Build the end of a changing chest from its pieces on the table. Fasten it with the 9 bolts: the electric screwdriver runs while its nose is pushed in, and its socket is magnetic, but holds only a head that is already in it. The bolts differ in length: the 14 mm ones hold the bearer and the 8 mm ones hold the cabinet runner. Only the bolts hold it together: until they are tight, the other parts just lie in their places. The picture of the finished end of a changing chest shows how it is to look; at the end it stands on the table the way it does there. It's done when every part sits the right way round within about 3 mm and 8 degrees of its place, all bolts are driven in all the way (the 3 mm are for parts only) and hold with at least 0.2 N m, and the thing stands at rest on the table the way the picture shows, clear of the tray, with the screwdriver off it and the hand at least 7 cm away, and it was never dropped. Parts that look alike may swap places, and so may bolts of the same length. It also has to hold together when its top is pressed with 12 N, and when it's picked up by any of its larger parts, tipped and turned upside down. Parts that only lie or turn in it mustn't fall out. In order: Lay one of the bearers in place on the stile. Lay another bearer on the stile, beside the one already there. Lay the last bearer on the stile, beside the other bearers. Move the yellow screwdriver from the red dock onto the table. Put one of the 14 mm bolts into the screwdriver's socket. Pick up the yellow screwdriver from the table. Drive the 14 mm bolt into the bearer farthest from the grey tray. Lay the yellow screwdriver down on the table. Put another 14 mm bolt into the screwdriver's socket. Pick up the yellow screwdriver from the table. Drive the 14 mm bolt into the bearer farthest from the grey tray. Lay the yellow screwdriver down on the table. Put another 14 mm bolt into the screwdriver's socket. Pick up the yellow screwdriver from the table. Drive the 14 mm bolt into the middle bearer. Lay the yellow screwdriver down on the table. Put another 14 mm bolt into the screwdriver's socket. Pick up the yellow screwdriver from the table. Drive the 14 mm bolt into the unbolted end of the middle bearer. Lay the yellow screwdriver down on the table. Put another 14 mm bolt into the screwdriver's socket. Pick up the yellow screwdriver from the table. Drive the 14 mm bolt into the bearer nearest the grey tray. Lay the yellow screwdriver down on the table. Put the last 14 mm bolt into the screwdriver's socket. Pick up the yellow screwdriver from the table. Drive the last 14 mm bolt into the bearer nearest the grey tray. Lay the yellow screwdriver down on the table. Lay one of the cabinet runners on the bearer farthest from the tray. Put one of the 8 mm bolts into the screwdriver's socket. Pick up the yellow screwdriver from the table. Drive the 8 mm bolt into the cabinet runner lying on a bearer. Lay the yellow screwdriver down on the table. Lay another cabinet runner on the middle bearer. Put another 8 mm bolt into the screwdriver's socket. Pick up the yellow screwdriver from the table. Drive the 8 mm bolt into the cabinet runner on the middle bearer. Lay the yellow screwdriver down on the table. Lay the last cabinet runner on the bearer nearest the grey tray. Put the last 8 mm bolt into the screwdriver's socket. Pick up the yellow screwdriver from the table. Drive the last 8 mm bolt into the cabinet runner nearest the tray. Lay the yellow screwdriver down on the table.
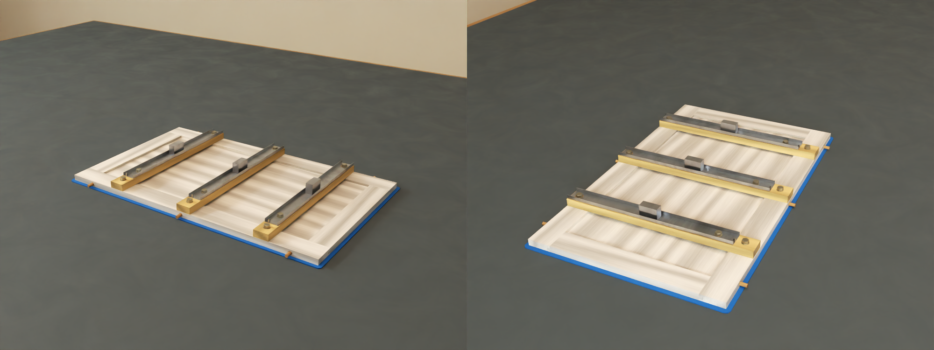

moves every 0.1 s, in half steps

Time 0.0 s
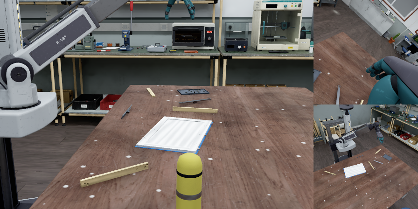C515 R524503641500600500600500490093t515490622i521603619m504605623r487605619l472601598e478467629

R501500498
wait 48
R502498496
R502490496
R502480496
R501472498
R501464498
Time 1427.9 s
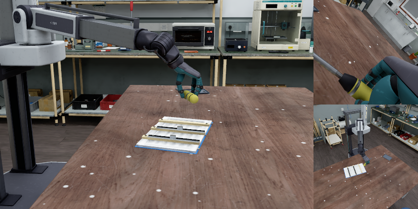C515 R529576574500600500596500527028t514522622i522564623m503565623r488566619l472562608e483523580

B505455500
Ri498479493 B505451499
Rt503540482 B505448499
B506445500
Ri499478493 B506441500
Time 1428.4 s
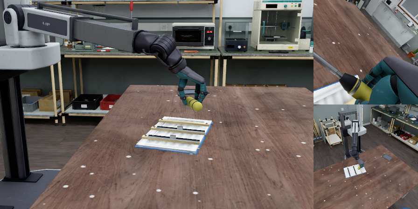C515 R529576550500600500596500527028t514522622i521565623m503565623r487566619l472562608e483523553

B506438499
B507434499
B507432499
Rt504539482 B507430499
B507428499
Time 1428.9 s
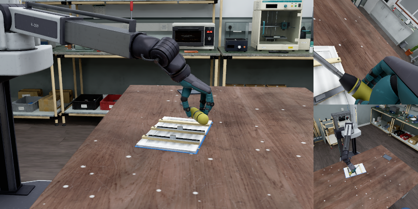C515 R529576514500600500597500526028t514522622i520565623m503565623r487566619l472562608e483523517

B507427500
B508426500
B508424499
B508425499
B508424499
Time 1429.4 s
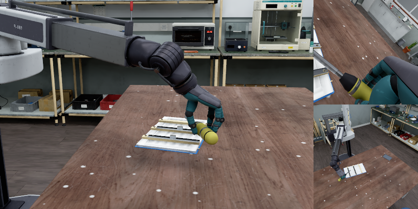C515 R529577469500600500597500526028t514523622i520565623m503565623r487566619l472562608e483523477

B507424499
B507424499
B508425499
B508427499
B507429500
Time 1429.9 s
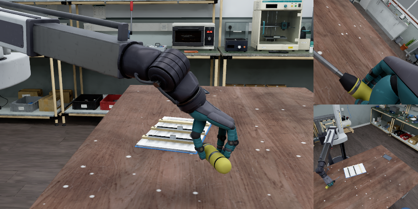C515 R529577428500600500597500526028t514523622i520565623m503565623r487566619l472562608e483523436

B507431500
R499496502 B507432499
B507434499
B506438499
B506441500
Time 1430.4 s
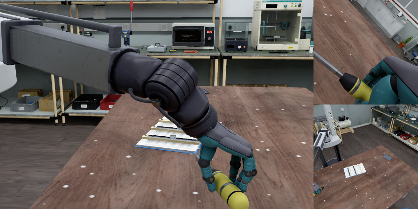C515 R529577392500600500597500525028t514523622i520565623m503565623r487566619l472562608e483523400

B506444500
B505448499
B505451499
B504455500
B504460500
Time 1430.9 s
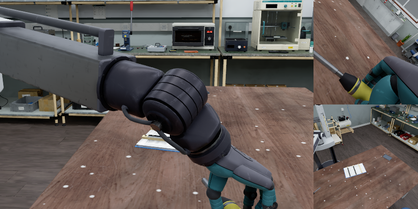C515 R528577368500600500597500525028t514523622i520565623m503565623r487566619l472562608e482523372

B504464499
B503469499
B502474500
B502479500
B502483500
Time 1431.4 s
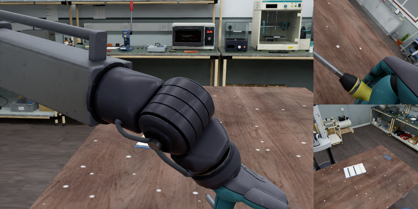C515 R528577352500600500597499525028t514523622i520565623m503565623r487566619l472562608e482523356

B502488500
B501494500
hold
hold
hold
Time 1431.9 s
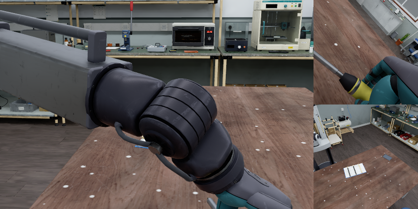C515 R528576348500600500597500525028t514523622i520565623m503565623r487566619l472562608e482523353

hold
hold
Rm501487495
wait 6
R500494504t503536485i500480494m501488495r500496499
R499484515498498499500t503533488i500481495m501489496r500497499
R498468530496496500500t502531489i500483496m501490496
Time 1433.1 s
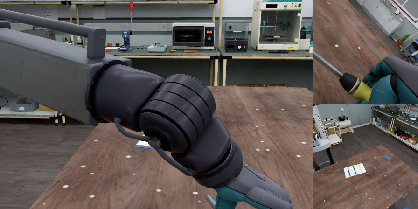C515 R528575350501600500597499526028t514523622i521565623m504565623r487566619l472562608e482522354

R500452549494492499500t502529490i500484496
R500444565492490498500t502528490m500491496r500498500
R502450580490488497500i499487496r500499500
R500460588488488496500t502528491i499487497m500492497
R500472592488486496500t502527491r500497500
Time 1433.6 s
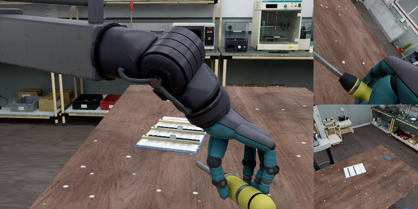C515 R528563370504599490594500535028t515522622i522565623m504566622r487566620l472562608e480512372

R498478596488486496500
R498480596488486496500
R498480596489484495500r500496499
R500480597489484495500
R498482596489486495500
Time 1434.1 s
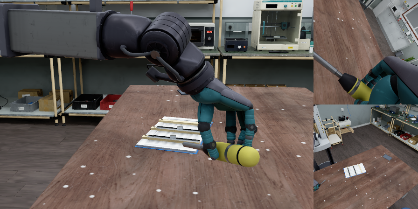C515 R528558395510597480588501548028t515522622i522565623m504565622r487565620l472562608e477508396

R497482597489486495500t501526492
R497482597489486495500
R498480596489486495500
R498482596490484493500t501527491i499488497
R498482596490484493500
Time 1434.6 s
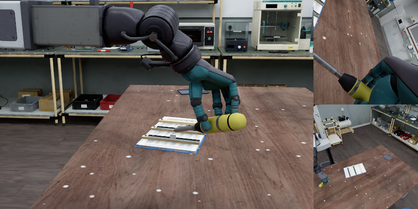C515 R527553421519594472581501559028t515521623i522564623m504565622r487565620l472562608e474505419

R498484596490486493500
R498484596490486493500i499487497
R497484595491486491500
R497484593491486491500
R497484593493484492500
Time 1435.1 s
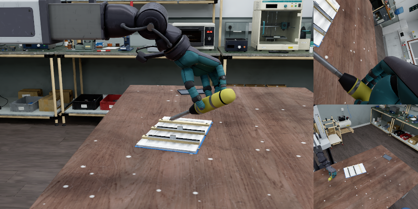C515 R527549447530589466572502569028t515521622i521565623m504565622r487565620l472562608e470503441

R499484594493484492500
R497484593491486491500
R497486595491486491500
R497486595493486492500
R497486593494484490500
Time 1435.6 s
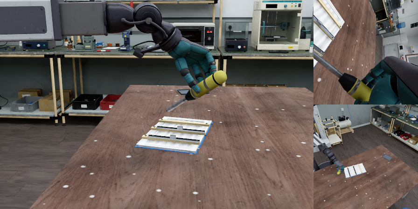C515 R527546472542583464563502578028t515522622i521565623m504565622r487565620l472562608e466502462

R497488593492484489500
R497492593492486489500
R497502593494486490500
R499514589494486490500
R499528585494486490500
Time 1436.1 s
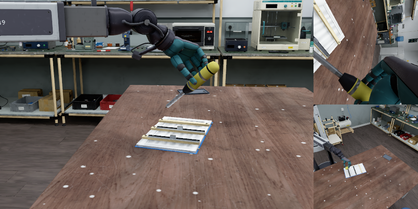C515 R527547498554576464552503585028t515522622i521565623m504565622r487565620l472562608e464504481

R498542580496486491500
R497550577496486491500r501497499
R497552572496488491500
R498546566497490492500
R498532548498492495500r500498500
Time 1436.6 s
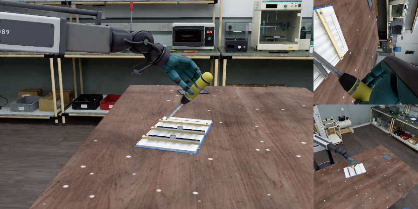C515 R526559518564569467543503590028t515522622i521565623m504565622r488565620l472562608e462517497

R499518529499494497500
hold
R500500500r500497499
R501498498r501496499
hold
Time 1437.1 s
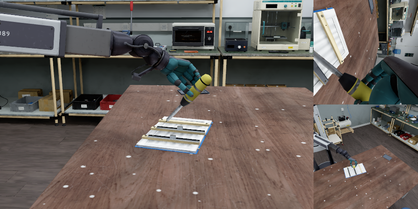C515 R526561520565569468542503591028t515521622i521565623m504565622r488565620l472562608e462519499

Rr500497499
hold
hold
hold
hold
Rt500527491
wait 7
Rr501497499
hold
hold
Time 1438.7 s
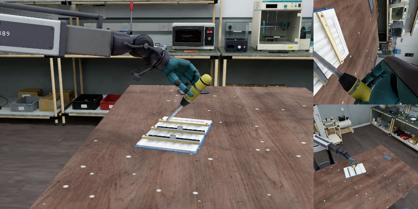C515 R526561520565569468542503591028t515522622i521565623m504565622r488565620l472562608e462519499

Rr500498500
hold
hold
Rr501496499
Rm500493497
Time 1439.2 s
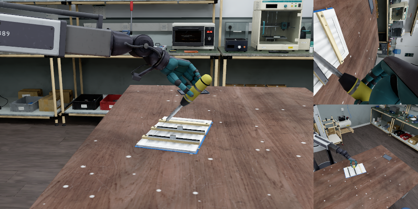C515 R526561520565569468542503591028t515522622i521565623m504565622r488565620l472562608e462519499

hold
hold
Rr500497499
hold
hold
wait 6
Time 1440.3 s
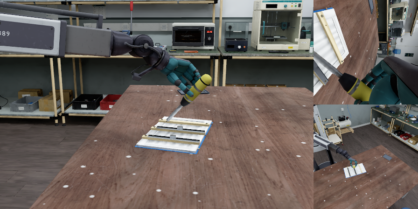C515 R526561520565569468542503591028t515522622i521565623m504565622r488565620l472562608e462519499

hold
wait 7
R496502498
R493508501
R489514503
R487516503
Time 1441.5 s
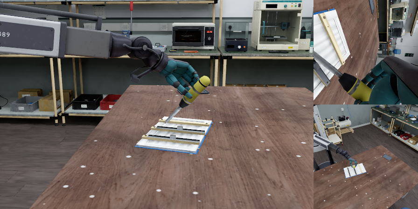C515 R525562520565569468542503591028t515522622i521565623m504565622r488565620l472562608e461521500

R488516501
R493512501
R496506500
R498500499
hold
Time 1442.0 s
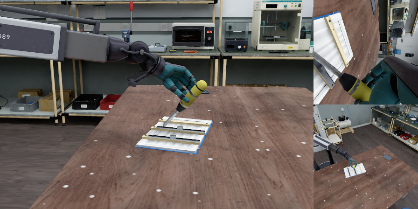C515 R523566521565569468542503591028t515522622i521565623m504565622r488565620l472562608e459524500

Rm501493498
hold
hold
hold
hold
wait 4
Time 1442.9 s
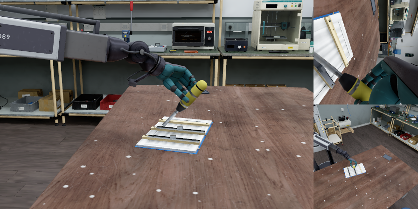C515 R523566521565569468542503591028t515522622i522565623m504565623r488565620l472562608e459523500

hold
hold
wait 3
R496498500
R493500501
hold
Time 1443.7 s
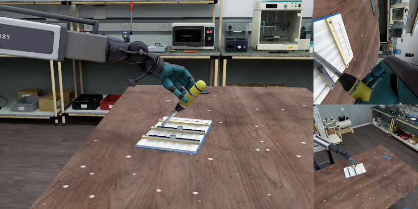C515 R522566522565569468542503591028t515522622i522565623m504565623r488565620l472562608e458524500

R500502500
hold
hold
R501500498
hold
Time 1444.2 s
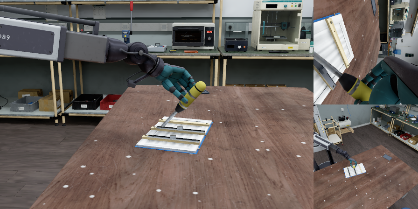C515 R522567522565569468542503591028t515522622i522565623m504565623r488565620l472562608e458524501

hold
hold
hold
R499500497
hold
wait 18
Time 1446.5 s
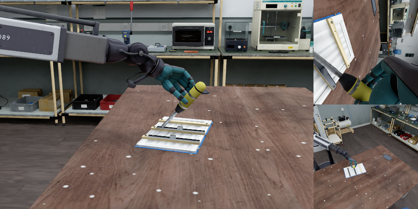C515 R522567522565569468542503591028t515522622i522565623m504565623r488565620l472562608e458525500

hold
R498498499499500497500
R495494502498500495500
R489492503496500491500
R484490505493500487500
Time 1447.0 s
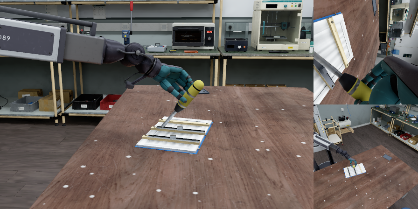C515 R521566522569565466542503591028t515522622i522565623m504565623r488565620l472562608e456525501

R481488506492500485500
R480488508491500482500
R478488509490500479500
R474486511490500479500
R474488511489500478500
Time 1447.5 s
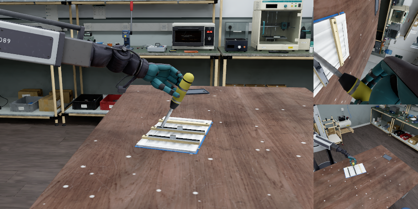C515 R515563525578549462542503590028t515522622i522565623m504565623r488565620l472562608e446528505

R473490513488500476500
R471490512488500476500t501527491
R471490512488500476500
R471492512488500476500
R473492513489500477500
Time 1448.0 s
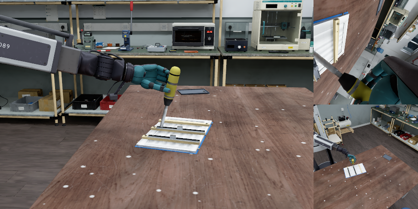C515 R508560528586528458543504590028t515522622i522565623m504565623r488565620l472562608e435534510

R473494513489500478500
R475498510489500481500
R478500509491500482500
R481498506491500482500
R484500505492500485500
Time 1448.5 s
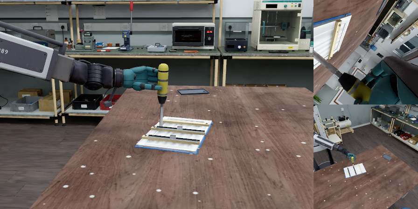C515 R501559531590508456544504590028t515522622i522565623m504565623r488565620l472562608e427541513

R487500504494500490500
R492502503496500494500
Rt500526491
hold
hold
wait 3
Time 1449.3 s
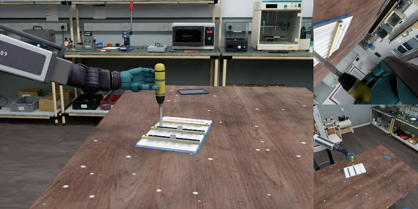C515 R499559532590502456544504590028t515522622i522565623m504565623r488565620l472562608e425543514

hold
hold
hold
Rm500492497
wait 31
R501498498501500498500
R501500498
hold
R503502499
Rt499526492
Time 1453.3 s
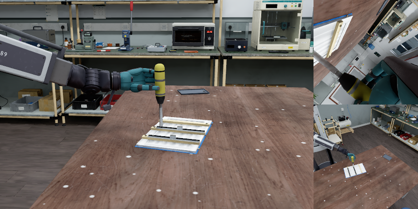C515 R499559533590501456544503590028t515522622i522565623m504565623r488565620l472562608e425544514

R501502498
hold
hold
hold
hold
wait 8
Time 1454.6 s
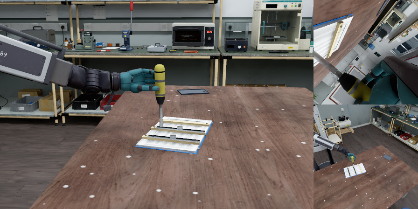C515 R499560533590501456544503590028t515522622i522565623m504565622r488565620l472562608e425544514

hold
hold
hold
hold
hold
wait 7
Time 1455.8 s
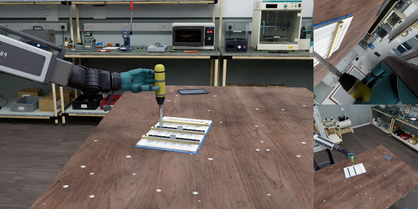C515 R499560533590501456544503590028t515522622i522565623m504565622r488565620l472562608e425544514

hold
hold
hold
hold
hold
hold
hold
hold
hold
hold
hold
Rt499526491
hold
hold
hold
hold
hold
hold
hold
hold
hold
hold
hold
R502500496
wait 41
Rt500526492
hold
hold
hold
hold
hold
hold
hold
hold
Rt500526491
hold
R501502498
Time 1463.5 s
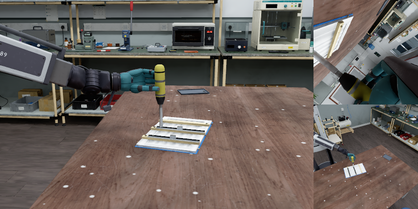C515 R499560532590501456544503590028t515522622i521565623m504565623r488565620l472562608e425545514

R501504498
R503504499
R503504499
hold
R501504498
hold
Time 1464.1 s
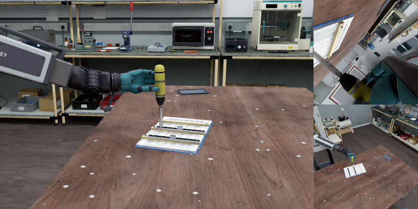C515 R499560533590501456544503590028t514522622i521565623m504565623r488565620l472562608e425545514

R502506496
hold
hold
hold
hold
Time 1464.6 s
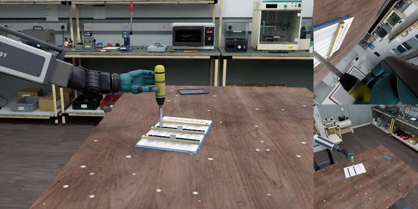C515 R499561532590501456544503590028t514522622i521565623m504565623r488565620l472562608e425545514

hold
hold
hold
hold
R501502498
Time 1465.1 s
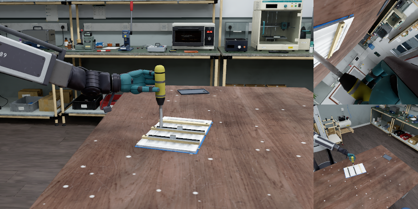C515 R499561532590501456544503590028t514522622i521565623m504565623r488565620l472562608e425545514

Rm501491496
Rt501526491
hold
Rm500492497
hold
Rt502526492
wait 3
Rt503534487i499482495m501489496r500496499
R503504499t504540482i499478493m501488494r500495499
Rt504542481i499476492m501486494
R501506498
